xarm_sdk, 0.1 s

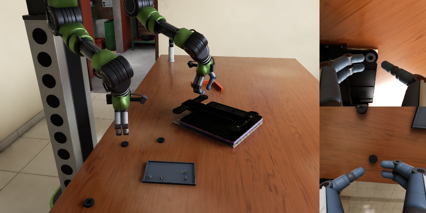R 268 -325 55, 1 -5 -100, 26 -96 5, 33, tips 0 -26 130, 12 25 131, -12 24 131. L 523 31 71, 3 5 -100, 54 84 6, 34, tips 0 26 130, 12 -25 131, -12 -25 131. Base. Camera 546 -1067 511, -18 89 -42, 98 19 -2
right.set_servo_cartesian([267.8, -325.2, 54.6, 177.3, -0.1, 15.0])
right.set_gripper_position(224)
right.move_thumb(0.0, -25.8, 129.8)
right.move_index(11.5, 24.5, 130.9)
right.move_middle(-11.5, 24.5, 131.1)
left.set_servo_cartesian([523.3, 30.9, 70.9, 176.8, -0.2, 147.0])
left.set_gripper_position(228)
left.move_thumb(0.0, 26.2, 129.7)
left.move_index(11.5, -25.0, 130.8)
left.move_middle(-11.5, -24.5, 130.6)
base.move(0.0, 0.0, 0.0)

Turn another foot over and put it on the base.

right.set_servo_cartesian([267.9, -325.0, 54.7, 177.2, -0.1, 15.0])
right.move_thumb(0.0, -25.9, 129.8)
right.move_index(11.5, 24.7, 130.9)
right.move_middle(-11.5, 23.7, 131.0)
left.set_servo_cartesian([521.6, 27.7, 90.2, 176.8, -0.2, 146.9])
left.set_gripper_position(229)
left.move_thumb(0.0, 26.2, 129.6)
left.move_index(11.5, -25.0, 130.9)
left.move_middle(-11.5, -25.1, 130.8)
base.move(0.0, -0.1, 0.0)
